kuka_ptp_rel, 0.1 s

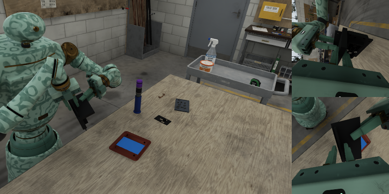R joints 91 21 -52 111 141 -134 -19, 452 -29 245, -1 34 -94, 42 85 30, 24. L joints 56 37 -32 123 121 -76 84, 448 32 242, 0 -94 -34, -1 34 -94, 13. Torso joints 209. Base. Camera 1113 -559 784, -43 75 -50, 84 54 9

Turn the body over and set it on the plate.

R: PTP_REL {A1 0.11, A2 0.08, A3 0.05, A4 -0.24, A5 0.15, A6 -0.08, A7 -0.20}
L: PTP_REL {A1 -0.05, A2 0.39, A3 0.27, A4 -0.12, A5 0.60, A6 -0.13, A7 -0.33}
L: GRIP(0.2)
